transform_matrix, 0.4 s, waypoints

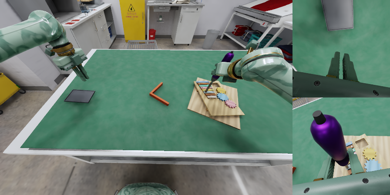R 612 -348 170, 75 -16 -64, -21 -98 0, 30. L 606 308 145, -6 -14 -99, 91 -41 0, 9. Base. Head 0 50. Camera 215 0 453, 65 0 -76, 0 -100 0
right matrix: 0.630 -0.208 0.748 0.612 -0.135 -0.978 -0.158 -0.348 0.765 -0.001 -0.644 0.170; gripper: 0.030
left matrix: 0.405 0.912 -0.062 0.606 0.901 -0.410 -0.144 0.308 -0.157 0.003 -0.988 0.145; gripper: 0.009
base: 0.000 0.000 0.000
head: 0.001 0.867

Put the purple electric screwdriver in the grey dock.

right matrix: 0.632 -0.207 0.747 0.612 -0.131 -0.978 -0.161 -0.348 0.764 0.003 -0.645 0.190; gripper: 0.000
left matrix: 0.406 0.912 -0.062 0.606 0.900 -0.410 -0.148 0.308 -0.160 0.005 -0.987 0.145
base: 0.000 0.001 0.000
head: 0.008 0.866
